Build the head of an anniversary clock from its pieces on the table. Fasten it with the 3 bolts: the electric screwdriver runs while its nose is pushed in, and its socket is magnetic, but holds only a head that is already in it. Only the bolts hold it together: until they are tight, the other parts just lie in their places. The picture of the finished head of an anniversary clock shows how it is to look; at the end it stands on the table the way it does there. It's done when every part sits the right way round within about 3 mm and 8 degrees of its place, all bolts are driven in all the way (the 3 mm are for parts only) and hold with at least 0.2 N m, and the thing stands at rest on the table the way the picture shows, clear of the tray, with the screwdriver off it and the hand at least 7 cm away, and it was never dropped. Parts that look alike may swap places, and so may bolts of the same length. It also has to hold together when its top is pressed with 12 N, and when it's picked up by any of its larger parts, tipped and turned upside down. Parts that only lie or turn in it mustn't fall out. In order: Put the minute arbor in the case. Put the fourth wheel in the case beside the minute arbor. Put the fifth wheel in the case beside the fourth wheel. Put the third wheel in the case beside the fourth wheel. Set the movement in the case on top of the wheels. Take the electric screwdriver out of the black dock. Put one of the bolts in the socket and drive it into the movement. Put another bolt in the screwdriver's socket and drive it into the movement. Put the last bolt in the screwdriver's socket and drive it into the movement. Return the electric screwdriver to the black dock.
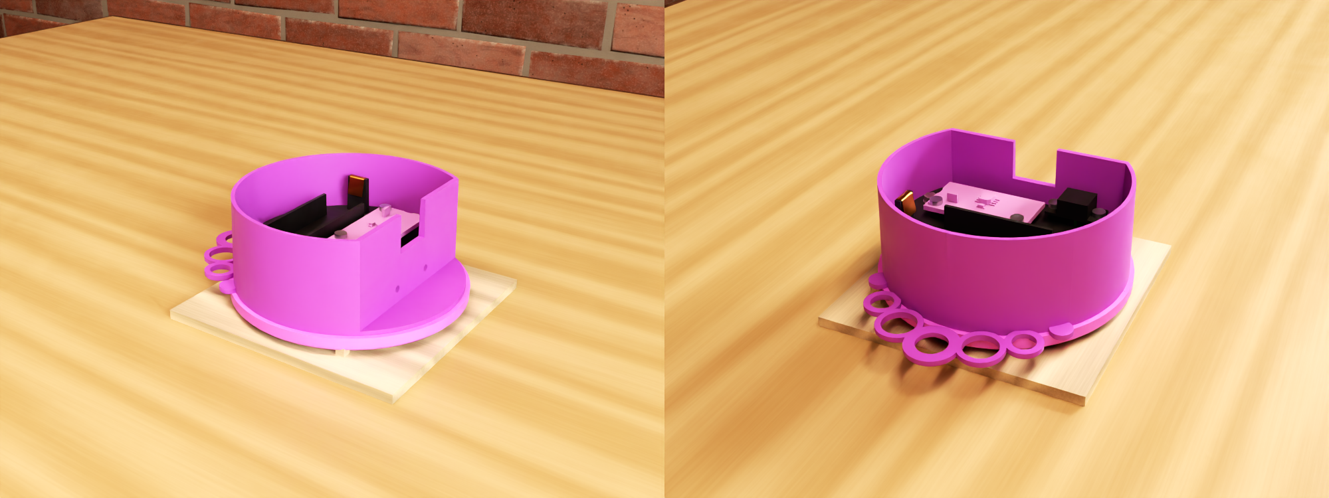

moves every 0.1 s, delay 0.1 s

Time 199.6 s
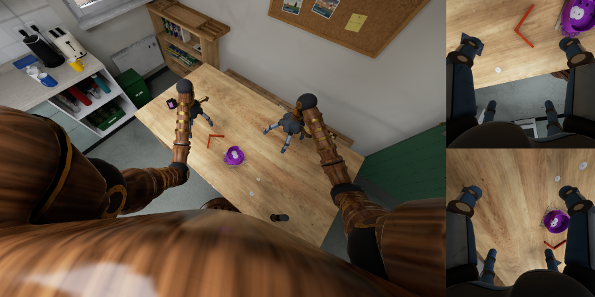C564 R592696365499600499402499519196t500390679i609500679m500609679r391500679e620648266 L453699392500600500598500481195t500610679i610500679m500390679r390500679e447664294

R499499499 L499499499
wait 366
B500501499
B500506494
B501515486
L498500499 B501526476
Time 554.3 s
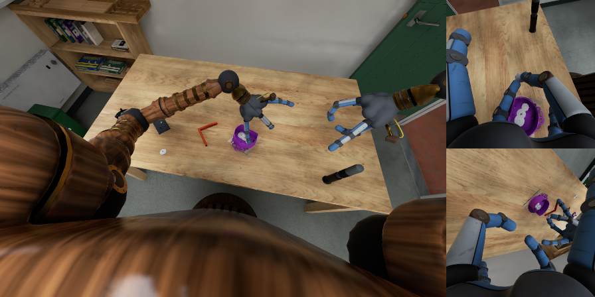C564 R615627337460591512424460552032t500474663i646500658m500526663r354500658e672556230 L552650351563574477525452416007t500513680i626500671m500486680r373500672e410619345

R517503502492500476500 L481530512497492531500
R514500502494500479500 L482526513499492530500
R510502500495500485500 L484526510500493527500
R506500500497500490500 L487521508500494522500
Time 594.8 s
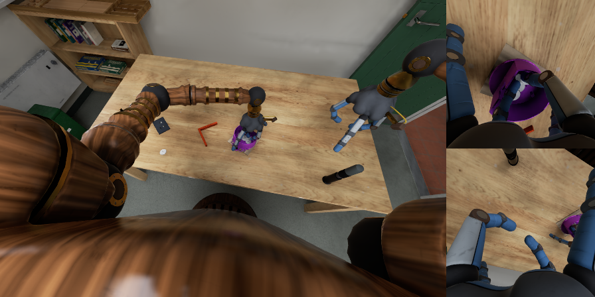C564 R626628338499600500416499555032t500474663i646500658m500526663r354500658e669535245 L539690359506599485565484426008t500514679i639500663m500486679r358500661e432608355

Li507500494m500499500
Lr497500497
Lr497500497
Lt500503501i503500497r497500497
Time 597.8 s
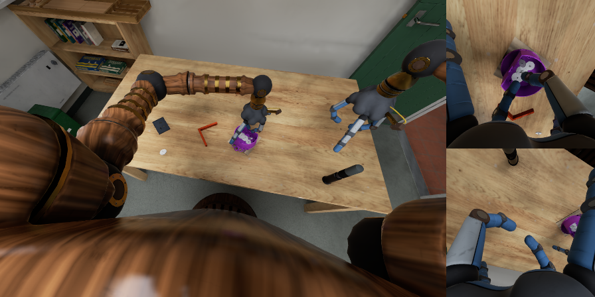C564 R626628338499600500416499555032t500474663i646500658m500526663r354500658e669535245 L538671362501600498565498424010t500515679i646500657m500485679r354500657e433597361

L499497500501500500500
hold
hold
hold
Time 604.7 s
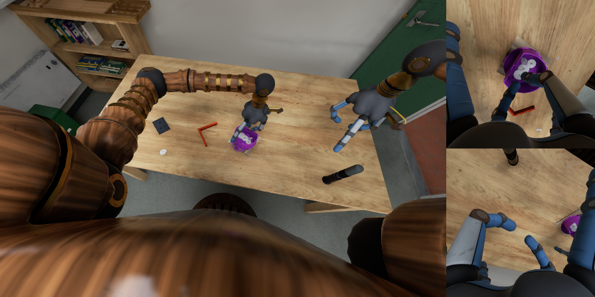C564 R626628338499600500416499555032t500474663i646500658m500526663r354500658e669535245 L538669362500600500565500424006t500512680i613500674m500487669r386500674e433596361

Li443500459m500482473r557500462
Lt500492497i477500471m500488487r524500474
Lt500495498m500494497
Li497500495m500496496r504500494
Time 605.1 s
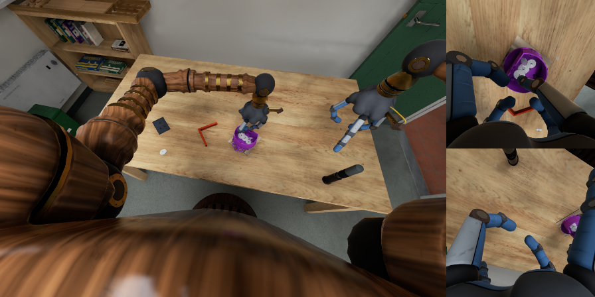C564 R626628338499600500416499555032t500474663i646500658m500526663r354500658e669535245 L538669362500600500565500424012t500501678i536500635m500469636r463500638e433596361

Lt500499500i499500498r502500495
Lt500501501
hold
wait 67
L500501498500501500500
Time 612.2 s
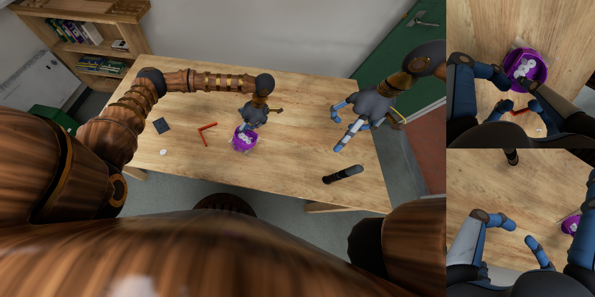C564 R626628338499600500416499555032t500474663i646500658m500526663r354500658e669535245 L538669362500600500565500424014t500500679i535500632m500466632r465500632e433596361

L502504497500502500500
L504508496500502500500
L504511495500503500500e507503500
L504513495500503500500
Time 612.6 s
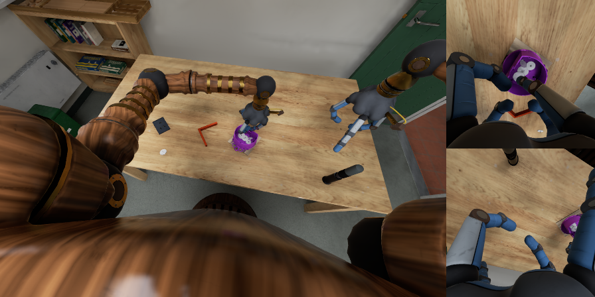C564 R626628338499600500416499555032t500474663i646500658m500526663r354500658e669535245 L540673361500600500563500422014t500500679i535500632m500466632r465500632e436597361

L503514496501502500500
L502515498
L500515499500501499500
L499514499
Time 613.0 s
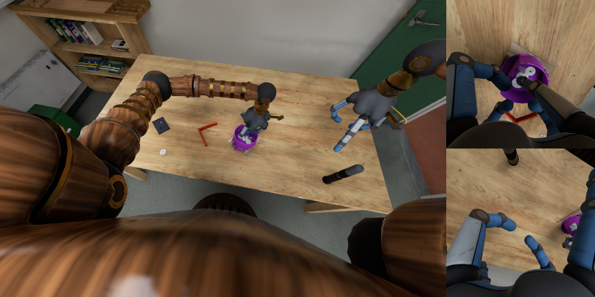C564 R626628338499600500416499555032t500474663i646500658m500526663r354500658e669535245 L541678360500600500561500421014t500500679i535500632m500466632r465500632e437599360

L499513499e502504498
L499513499
L499512500
L499511499
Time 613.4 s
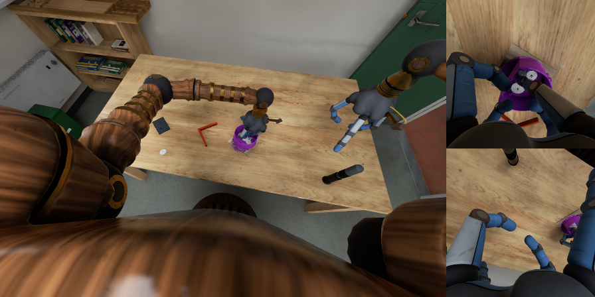C564 R626628338499600500416499555032t500474663i646500658m500526663r354500658e669535245 L541686360500600500561500421014t500500679i535500632m500466632r465500632e437602358

L499508499
L499505499
L499503499
hold
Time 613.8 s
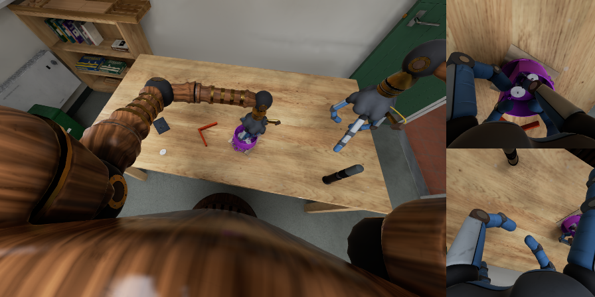C564 R626628338499600500416499555032t500474663i646500658m500526663r354500658e669535245 L541688360500600500561500421014t500500679i535500632m500466632r465500632e437604358

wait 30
L499500499
L499502499
L498502499
L498501499
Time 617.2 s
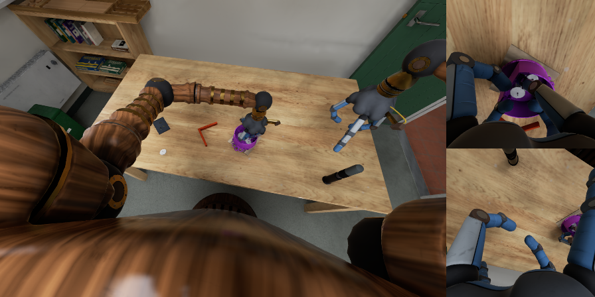C564 R626628338499600500416499555032t500474663i646500658m500526663r354500658e669535245 L541689360500600500561500421014t500500679i535500632m500466632r465500632e437605358

L499501499
hold
L499502499
L499502499
hold
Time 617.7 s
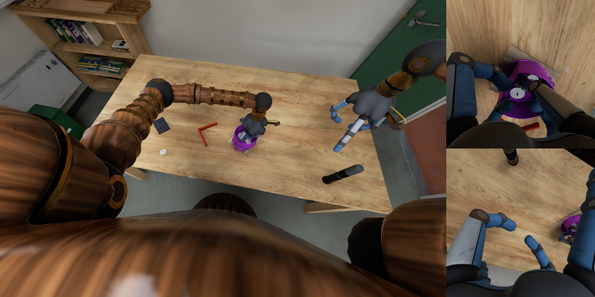C564 R626628338499600500416499555032t500474663i646500658m500526663r354500658e669535245 L541690360500600500561500421014t500500678i535500632m500466632r465500632e438605358

L499502498
hold
L499501497
Lt500501501
L499500498t500502501
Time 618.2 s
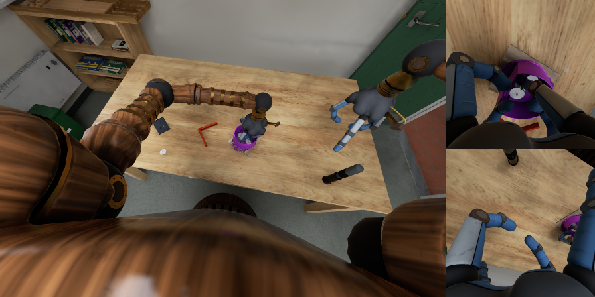C564 R626628338499600500416499555032t500474663i646500658m500526663r354500658e669535245 L541690360500600500561500421013t500498678i535500632m500466632r465500632e438605357

L499500498
L500500498t500504502
L500500497
hold
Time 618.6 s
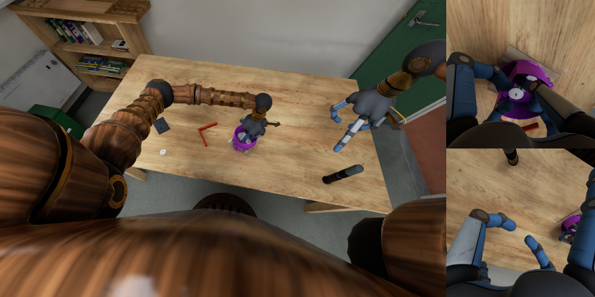C564 R626628338499600500416499555032t500474663i646500658m500526663r354500658e669535245 L541690359500600500561500421013t500498678i535500632m500466632r465500632e438605357

L499500497t500505503
hold
L499500497t500506503
hold
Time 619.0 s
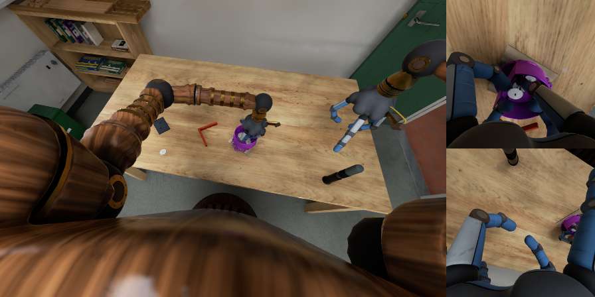C564 R626628338499600500416499555032t500474663i646500658m500526663r354500658e669535245 L541690359500600500561500421013t500498678i535500632m500466632r465500632e438605357

L500501498t500506503
L500501498t500506503e503498501
L499501497
Lt500506503
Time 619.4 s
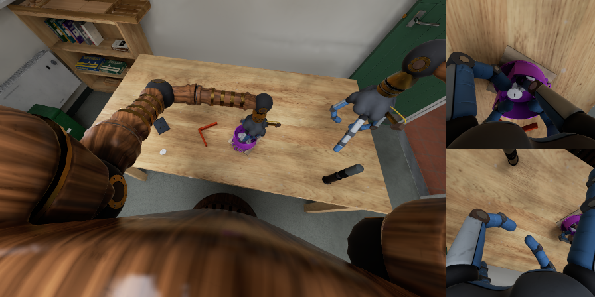C564 R626628338499600500416499555032t500474663i646500658m500526663r354500658e669535245 L541689358500600500561500421014t500500678i535500632m500466632r465500632e438605358

L499501498
hold
hold
hold
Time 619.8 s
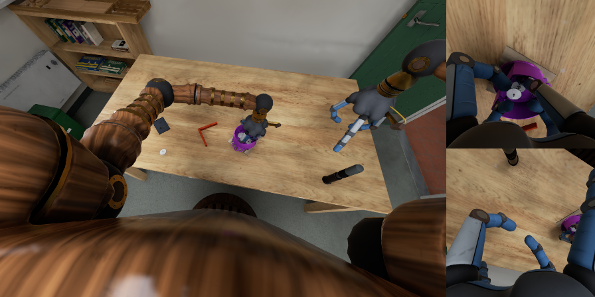C564 R626628338499600500416499555032t500474663i646500658m500526663r354500658e669535245 L541689358500600500561500421017t500502680i535500632m500466632r465500632e438605358

Lt500502501
hold
Lt500501501
hold
Lt500501501
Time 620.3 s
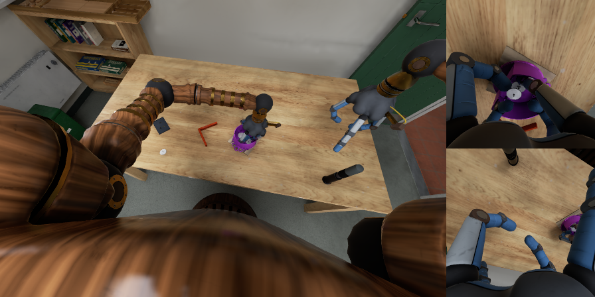C564 R626628338499600500416499555032t500474663i646500658m500526663r354500658e669535245 L541689358500600500561500421016t500502680i535500632m500466632r465500632e438605358

hold
Lt500502501
Lt500503501
hold
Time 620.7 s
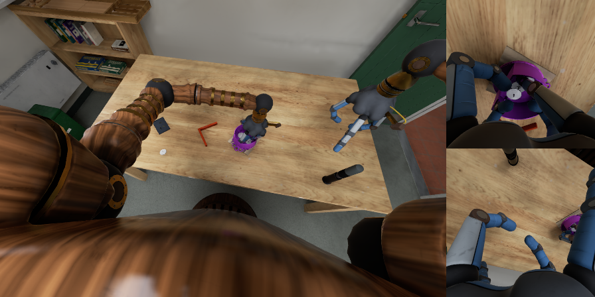C564 R626628338499600500416499555032t500474663i646500658m500526663r354500658e669535245 L541689358500600500561500421016t500501680i535500632m500466632r465500632e438605358

Lt500501500
L498500499
L498499499t500499500
L499497500
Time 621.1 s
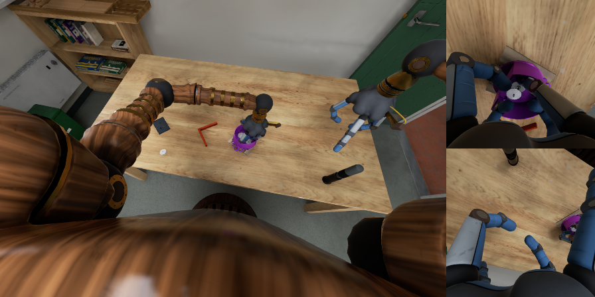C564 R626628338499600500416499555032t500474663i646500658m500526663r354500658e669535245 L541689357500600500561500421016t500501679i535500632m500466632r465500632e438605358

L499493500
L499489500t500499499
L499483499
L498479499
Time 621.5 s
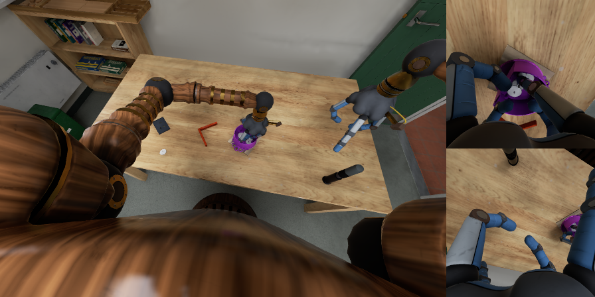C564 R626628338499600500416499555032t500474663i646500658m500526663r354500658e669535245 L541685358501600500561500421015t500500679i535500632m500466632r465500632e437603358

L498478500e501488505
L499478500
L499478499
L499480499
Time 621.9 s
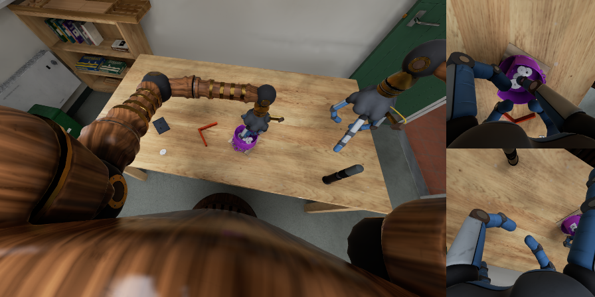C564 R626628338499600500416499555032t500474663i646500658m500526663r354500658e669535245 L541675358501600500561500420015t500500679i535500632m500466632r465500632e437599360

L499484499
L499489499
L499495499
hold
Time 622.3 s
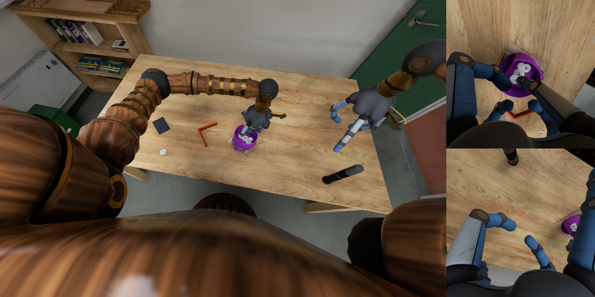C564 R626628338499600500416499555032t500474663i646500658m500526663r354500658e669535245 L541671358500600500561500421015t500500679i535500632m500466632r465500632e437597361

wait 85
Lt500509504i503500509m500498506r497500509
Lt500539512i527500534m500484530r473500534
Lt500577509i573500541m500454545r427500541
Lt500588498i594500519m500434536r407500520
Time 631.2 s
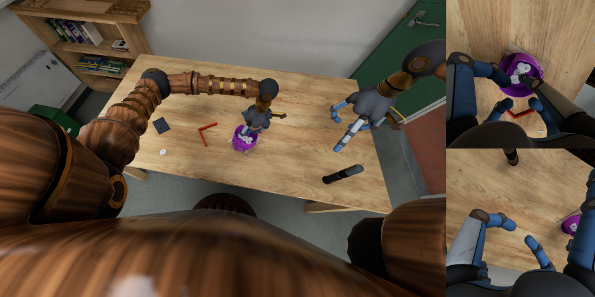C564 R626628338499600500416499555032t500474663i646500658m500526663r354500658e669535245 L541671358500600500561500421050t500527688i550500658m500457654r451500658e437597361

Lt500567489i577500492r426500495
Lt500534489i542500482r461500484
Lm500487498r485500489
Lt500504498i507500494r490500492
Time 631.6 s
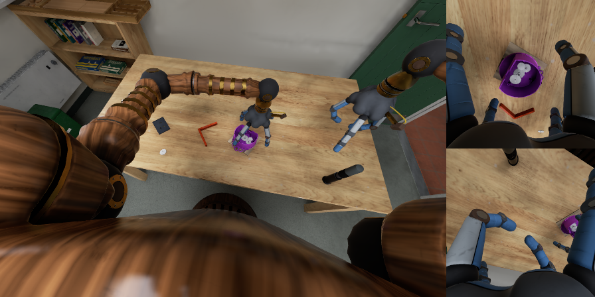C564 R626628338499600500416499555032t500474663i646500658m500526663r354500658e669535245 L541671358500600500561500421191t500608680i642500661m500397680r362500664e437597361

Li502500498m500495499
hold
Li504500496
Li504500496
hold
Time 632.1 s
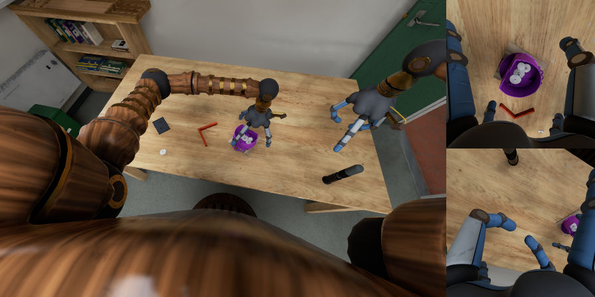C564 R626628338499600500416499555032t500474663i646500658m500526663r354500658e669535245 L541671358500600500561500421195t500610679i643500660m500390679r354500657e437597361

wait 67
Lt500497500i503500497m500503500
L495499498500501500500t500492500m500508500e499497501
L490500498500503500500t500488500i503500497m500512500
L482499497500505500500t500489500m500512500
L474499496500507500500t500492500m500512500
L465498495500510500500t500495500m500512500e469495498
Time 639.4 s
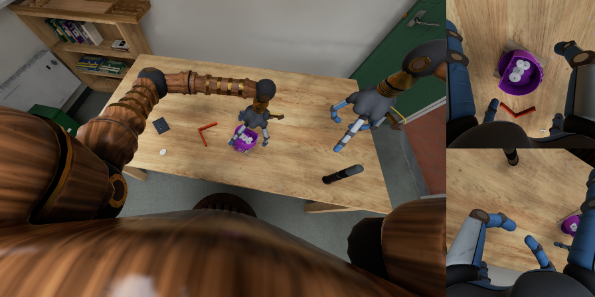C564 R625628338499600500416499555032t500474663i646500658m500526663r354500658e669535245 L536671357500600500556500417172t500596679i642500661m500404679r354500657e430596360

L458498494500513500500t500495500m500512500
L453498492500514500500t500494500m500512500e457492494
L451499492500515501500t500493500m500512500
L450498492500515501500t500492500m500512500
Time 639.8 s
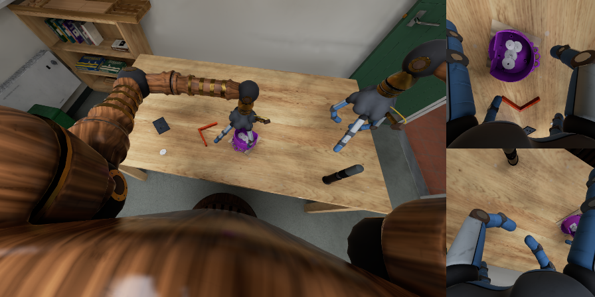C564 R626628338499600500416499555032t500474663i646500658m500526663r354500658e669535245 L520670355501600501541500409153t500590679i642500661m500418679r354500657e416594359

L449498492499515501500t500491500m500512500e454489487
L449499493499515501500t500491500m500512500
L450499493499515501500t500492500m500512500e455485482
L450499493499514500500t500492500m500512500
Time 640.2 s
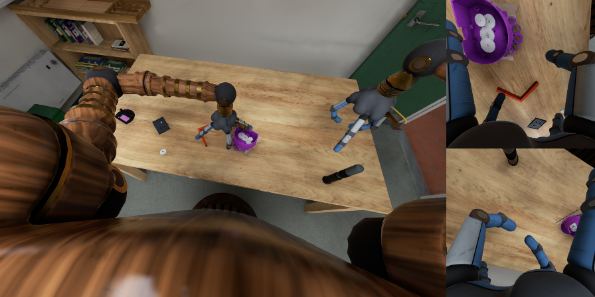C564 R626628338499600500416499555032t500474663i646500658m500526663r354500658e669535245 L499670352501600501519501402127t500579679i642500661m500432679r354500657e395589353

L450499493500514501500t500492500m500512500e456483478
L450499493500515501500t500489500m500512500
L450499492499515501500t500488500m500512498e458480474
L450498492499515500500t500488499m500512493
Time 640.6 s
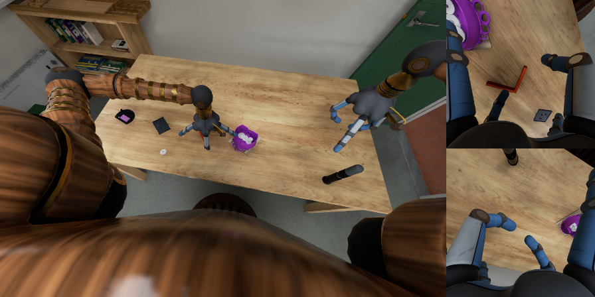C564 R626628338499600500416499555032t500474663i646500658m500526663r354500658e670536245 L477670349501600501496501400101t500568679i642500661m500447679r354500657e375582342

L450498492500515500500t500487500m500511490
L449498492500514501500t500488500m500511487e464474466
L450498493499514501500t500488497m500505493
L450497493499515501500t500487491m500505495
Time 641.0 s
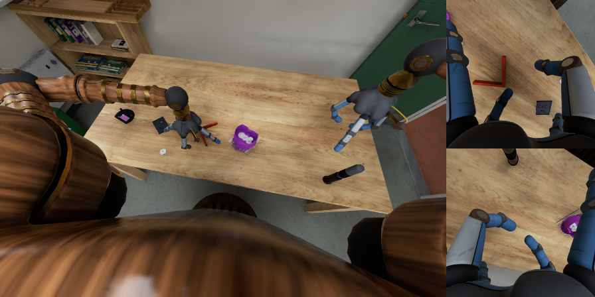C564 R626627338499600500416499555032t500474663i646500658m500526663r354500658e670535245 L453668345501600500471501404065t500549679i642500661m500464666r354500657e353568323

L451498493500515500500t500489489m500504498e472473460
L451498493500514500500t500489488
L451498493500514501500t500492496i503500497m500504497r501500501
L452498492500514501500t500494499i500500499m500512493r504500503
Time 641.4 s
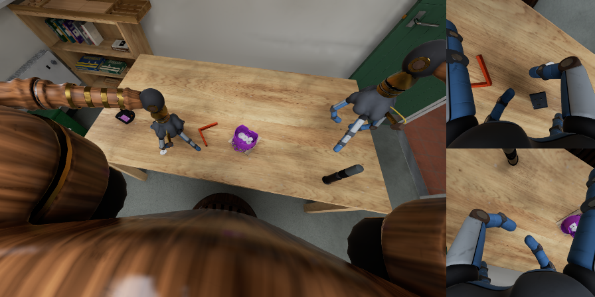C564 R626628338499600500416499555032t500474663i646500658m500526663r354500658e670536245 L432669343501600500450500413046t500534665i642500661m500468663r354500657e341558304

L455498493500514500500t500491496i497500503m500519488r508500506
L462499494500512500500t500490493i494500504m500518489r508500506e490478471
L469499495500509501500t500494493i494500504m500508496r508500506
L478499496500506501500t500507501i508500493m500484510r493500494
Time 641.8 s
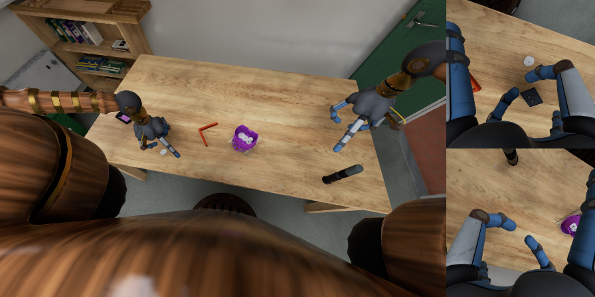C564 R626629338499600500416499555032t500474663i646500658m500526663r354500658e670536246 L414669341501600500434500425016t500523660i636500666m500487652r362500664e336549290

L488500497500504500500i512500491
L494499498
L498499499
hold
